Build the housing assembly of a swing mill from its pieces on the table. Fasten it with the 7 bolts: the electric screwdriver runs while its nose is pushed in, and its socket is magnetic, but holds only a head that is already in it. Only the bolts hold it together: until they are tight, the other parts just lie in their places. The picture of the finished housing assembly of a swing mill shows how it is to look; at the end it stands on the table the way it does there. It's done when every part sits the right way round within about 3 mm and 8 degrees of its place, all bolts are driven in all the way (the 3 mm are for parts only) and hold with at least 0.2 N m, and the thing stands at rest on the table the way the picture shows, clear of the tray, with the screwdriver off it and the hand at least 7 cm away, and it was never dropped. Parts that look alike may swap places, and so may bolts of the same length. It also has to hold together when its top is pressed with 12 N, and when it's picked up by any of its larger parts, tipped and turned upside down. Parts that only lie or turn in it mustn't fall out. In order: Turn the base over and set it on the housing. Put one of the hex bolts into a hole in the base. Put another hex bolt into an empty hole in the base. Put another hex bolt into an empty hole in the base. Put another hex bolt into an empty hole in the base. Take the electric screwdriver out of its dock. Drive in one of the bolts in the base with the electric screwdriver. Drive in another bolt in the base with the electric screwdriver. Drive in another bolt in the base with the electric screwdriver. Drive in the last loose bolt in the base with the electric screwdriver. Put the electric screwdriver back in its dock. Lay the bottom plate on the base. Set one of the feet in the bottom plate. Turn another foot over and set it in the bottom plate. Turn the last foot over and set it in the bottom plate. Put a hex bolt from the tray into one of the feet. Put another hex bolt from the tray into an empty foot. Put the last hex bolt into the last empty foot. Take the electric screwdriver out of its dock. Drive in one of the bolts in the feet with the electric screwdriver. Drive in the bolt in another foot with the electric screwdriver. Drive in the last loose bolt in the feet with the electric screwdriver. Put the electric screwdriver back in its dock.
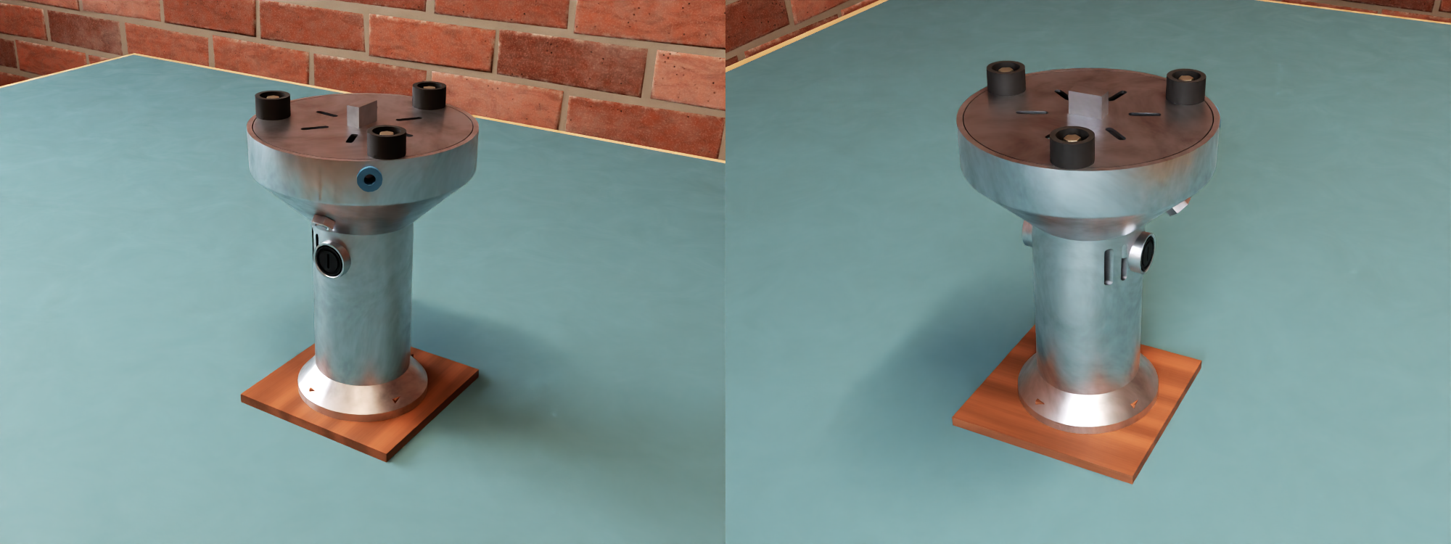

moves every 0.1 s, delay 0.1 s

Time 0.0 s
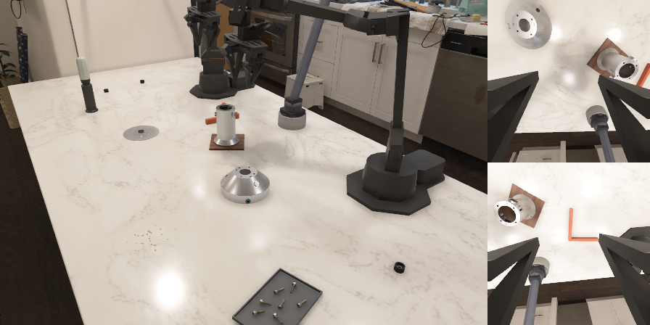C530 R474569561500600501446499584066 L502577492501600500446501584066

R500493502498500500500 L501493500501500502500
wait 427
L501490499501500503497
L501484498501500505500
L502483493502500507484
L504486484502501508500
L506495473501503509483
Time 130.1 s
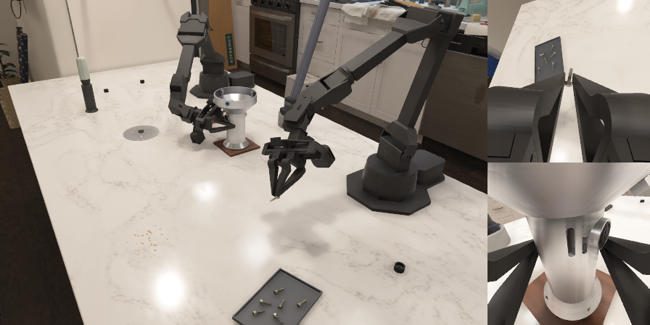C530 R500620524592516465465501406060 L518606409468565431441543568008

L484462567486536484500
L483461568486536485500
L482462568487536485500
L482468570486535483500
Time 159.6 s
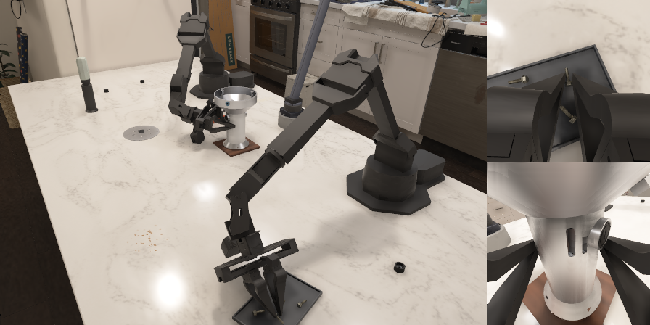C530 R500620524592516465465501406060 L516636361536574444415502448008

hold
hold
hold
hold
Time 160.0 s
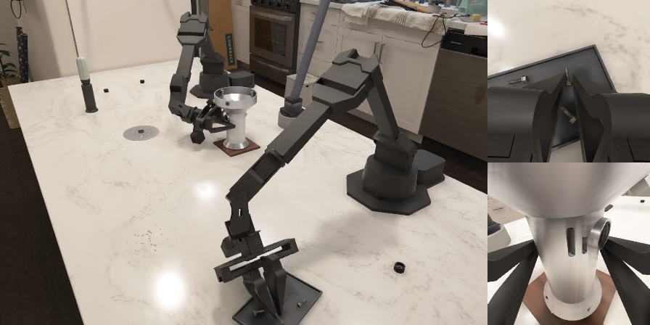C530 R500620524592516465465501406060 L516636361536574444415502448008

hold
L497485498
L497478498497500503500
L496469498497500504500
L496459501496500505500
L495449507496501507500
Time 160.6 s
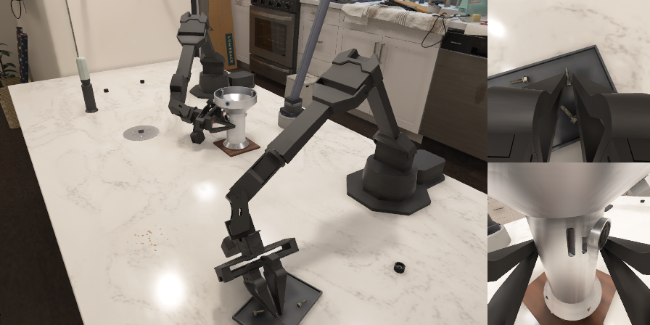C530 R500620524592516465465501406060 L516635361537574444415503448008

L494441518496501511500
L493438531497501515500
L492437545499501519500
L491440555501501523500
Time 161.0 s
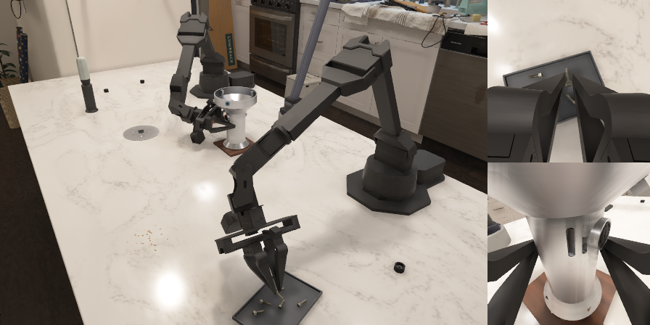C530 R500620524592516465465501406060 L515622369529577443415494447008

L491444562503502524500
L491450565504502524500
L490454567505503524500
L490458567506503524500
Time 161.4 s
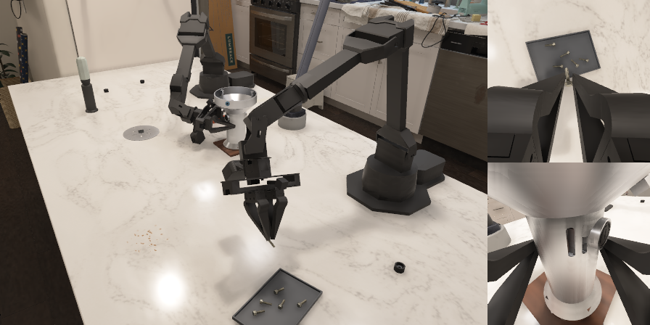C530 R500620524592516465465501406060 L513612385513584447417480447008

L490460568507504523500
L490463569508504523500
L489464571509505523500
L489466573510506522500
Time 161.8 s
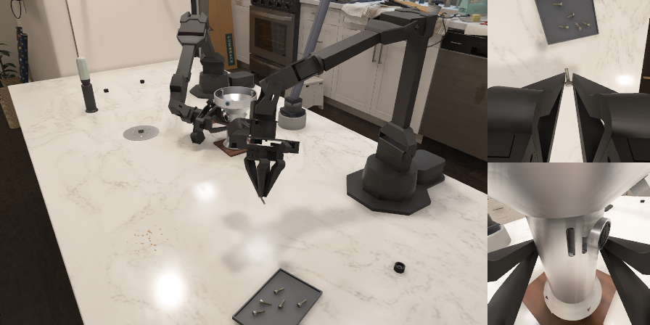C530 R500620524592516465465501406060 L510602409491589456422466447008

L490467574511507521500
L492469576512507521500
L492470576514508520500
L492471577515508519500
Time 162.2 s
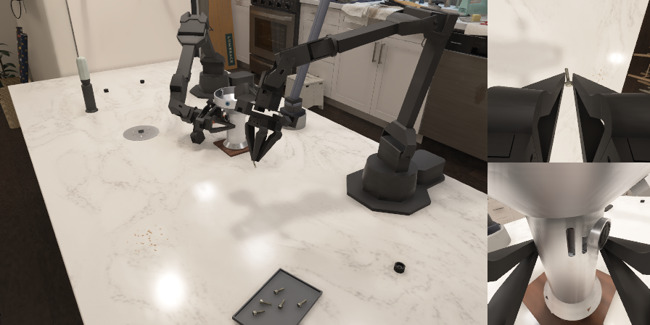C530 R500620524592516465465501406060 L508597428474591467426459447008

L491473576516508517500
L491474576516508516500
L490473577517509514500
L490473578518509513500
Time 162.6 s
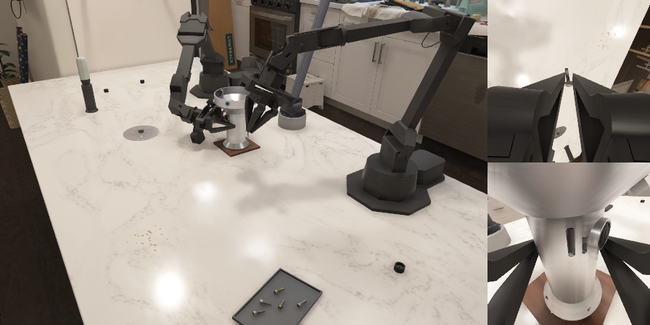C530 R500620524592516465465501406060 L505591451458589485428457446008

L488479579518509510500
L486483580519508508500
L486486581519508505500
L487490581519508503500
